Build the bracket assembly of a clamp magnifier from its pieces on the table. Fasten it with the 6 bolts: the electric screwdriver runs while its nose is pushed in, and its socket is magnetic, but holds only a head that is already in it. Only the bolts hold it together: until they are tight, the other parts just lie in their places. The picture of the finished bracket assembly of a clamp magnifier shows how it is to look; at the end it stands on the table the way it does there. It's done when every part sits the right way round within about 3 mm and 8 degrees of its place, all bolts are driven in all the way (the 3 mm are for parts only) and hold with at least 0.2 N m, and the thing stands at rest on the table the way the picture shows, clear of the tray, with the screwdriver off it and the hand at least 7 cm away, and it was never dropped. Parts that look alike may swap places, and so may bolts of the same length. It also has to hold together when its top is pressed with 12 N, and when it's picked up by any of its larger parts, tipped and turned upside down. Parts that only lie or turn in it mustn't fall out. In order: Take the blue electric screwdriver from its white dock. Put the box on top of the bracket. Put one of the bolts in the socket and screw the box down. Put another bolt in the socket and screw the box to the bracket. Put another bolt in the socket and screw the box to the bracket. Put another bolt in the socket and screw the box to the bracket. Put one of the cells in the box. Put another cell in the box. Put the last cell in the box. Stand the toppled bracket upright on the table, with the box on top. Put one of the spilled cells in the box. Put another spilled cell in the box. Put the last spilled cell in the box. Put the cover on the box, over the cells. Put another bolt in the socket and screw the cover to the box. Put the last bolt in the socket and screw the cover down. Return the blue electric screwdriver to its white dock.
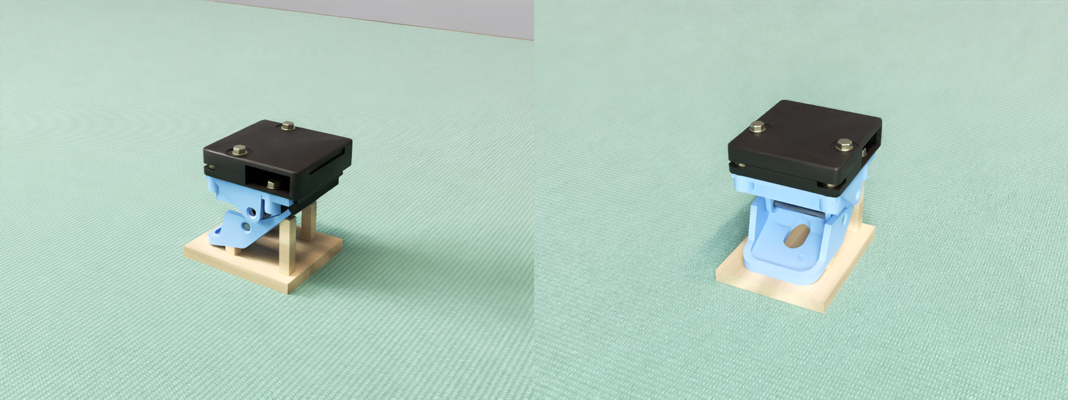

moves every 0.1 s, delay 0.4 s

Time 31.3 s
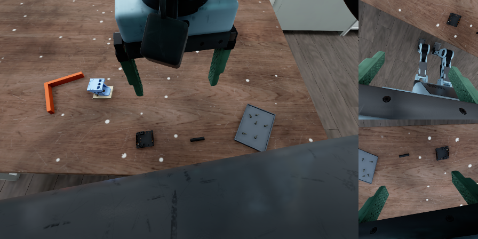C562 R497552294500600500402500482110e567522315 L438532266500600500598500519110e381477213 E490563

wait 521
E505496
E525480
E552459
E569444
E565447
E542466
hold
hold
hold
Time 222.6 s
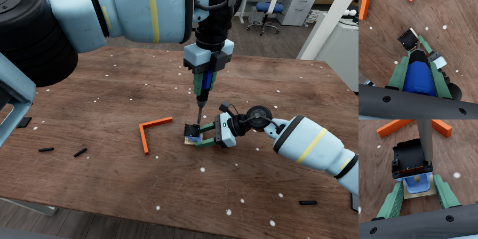C548 R514620337419557508510500599052e602578270 L515571343499600500584500554032e448520305 E508548

L500501500
L500501500
L500502500
L500502500
hold
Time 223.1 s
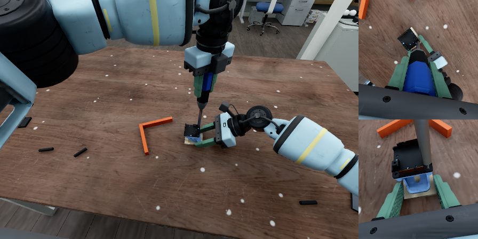C548 R514620337419557508510500599052e602578270 L515572343499600500584501554032e448520305 E508548

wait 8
L500500500
L500503500
L500505500
L500506500
hold
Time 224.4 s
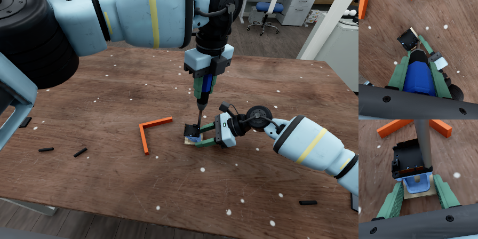C548 R514620337419557508510500599052e602578270 L515573343499600500584501554032e448521305 E508548

L500505500
hold
hold
hold
L500505500
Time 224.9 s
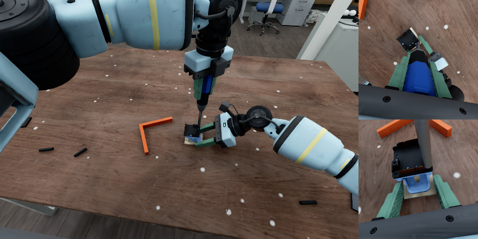C548 R514620338419557508510500599052e602578270 L515574343499600500584500554032e448521306 E508548

hold
L500505500
hold
L500505500
hold
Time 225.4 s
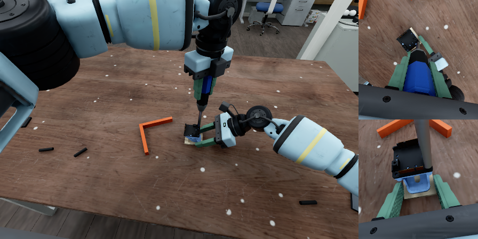C548 R514620338419557508510500599052e602578270 L515575343499600500584501554032e448522306 E508548

hold
L500505500
hold
hold
L500505500
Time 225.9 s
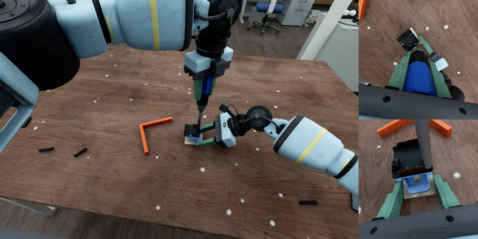C548 R514620338419557508510500599052e602578270 L515575343499600500584501554032e448522306 E508548

hold
L500505500
hold
L500506500
hold
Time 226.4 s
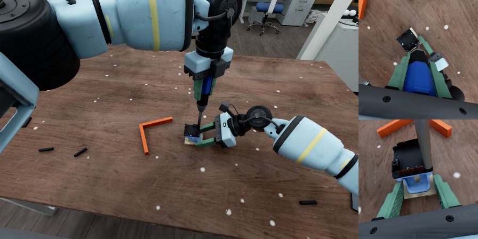C548 R514620338419557508510500599052e602578270 L515575343499600500584501554032e448522306 E508548

L500505500
hold
hold
hold
L500505500
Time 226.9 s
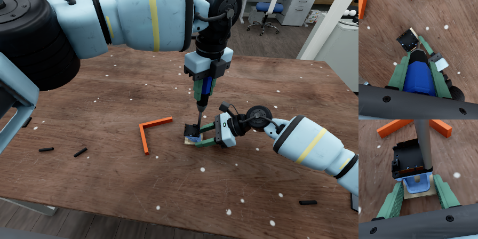C548 R514620338419557508510500599052e602578270 L515575343499600500584501554032e448522306 E508548

hold
hold
L500505500
hold
hold
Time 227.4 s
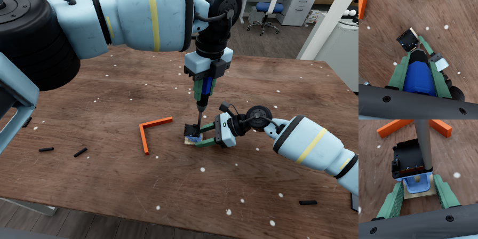C548 R514620338419557508510500599052e602578270 L515575343499600500584501554032e448522306 E508548

L500505500
hold
hold
L500506500
hold
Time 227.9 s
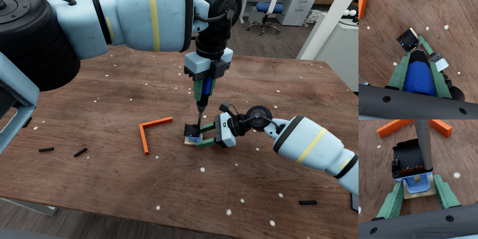C548 R514620338419557508510500599052e602578270 L515575343499600500584501554032e448522306 E508548

L500505500
hold
hold
hold
hold
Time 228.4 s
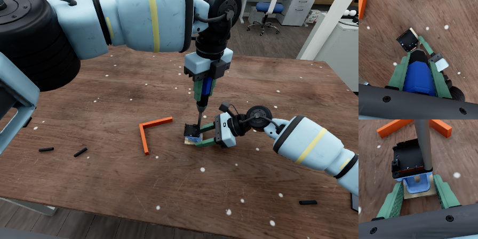C548 R514620338419557508510500599052e602578270 L515576343499600500584501554032e448522306 E508548

hold
hold
Le498535506
Re500499500
L499505501499499499500e498515503
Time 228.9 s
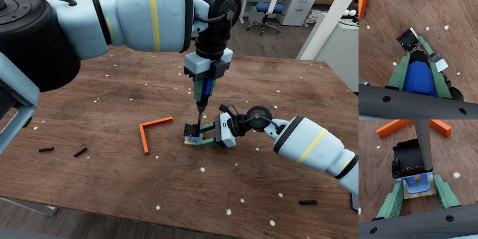C548 R514620338419557509511500599052e602578270 L515576343499600500584500554032e448522306 E508548

Re498496499 L500505500
hold
hold
L500505499
L500501499
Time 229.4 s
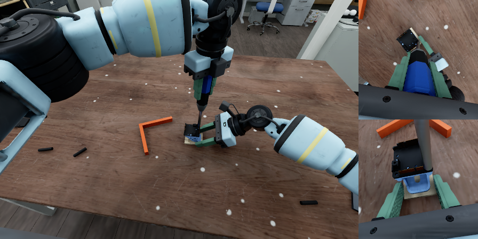C548 R514619337419557509510500599052e602577270 L515574343500600500584500555032e447528307 E508548

L500498499
L500494499
L500490499
L500483500
L500478499
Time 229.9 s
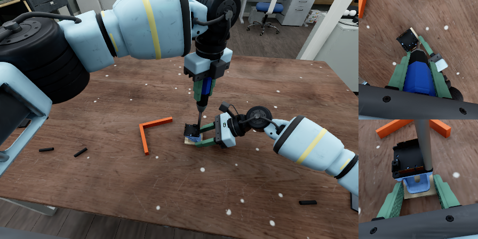C548 R514620338419557509511500599052e602578270 L515575343500600500584500555032e447529307 E508548

L500479499
L500484500
L500489500
hold
L501498500
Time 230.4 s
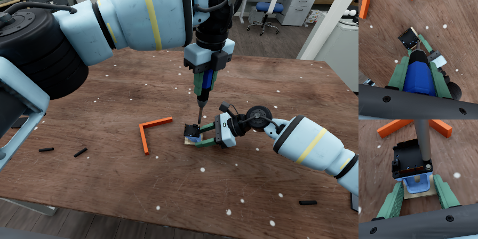C548 R514620337419557508510500599052e602578270 L515568343500600500584500555032e448525306 E508548

hold
L500499500
hold
hold
hold
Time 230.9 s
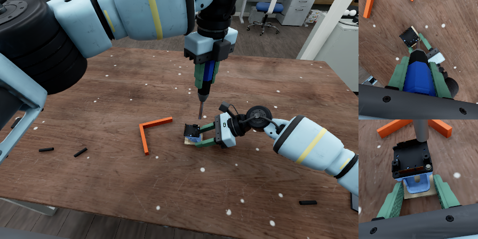C548 R514620337419557508510500599052e602578270 L515564343500600500584500555032e449524306 E508548

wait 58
R500500500500500500518
hold
hold
hold
hold
R504497499
R510493498
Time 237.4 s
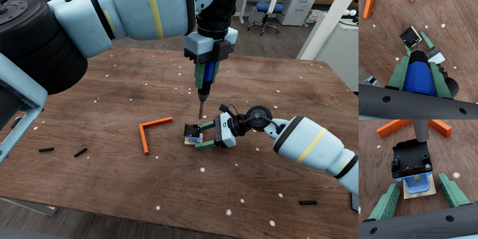C548 R514620338419557508510500599070e602578270 L515564343500600500584500555032e449524306 E508548

R519485498
R525479497
R529472495500500499500
R529468493500501497460
R534478488499502493460
R542494482498503489460
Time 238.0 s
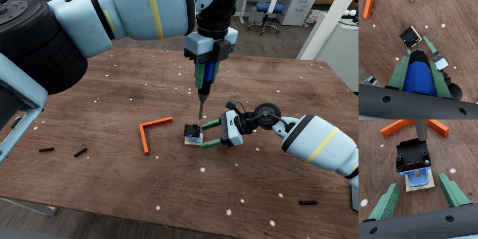C548 R521615337419558509510500599070e608575268 L515564343500600500584500555032e449524306 E508548

R547503478498503488500
R549504478498504487500
R549505478497504486500
R549505477497504487460e522481474
R549506477497504487460
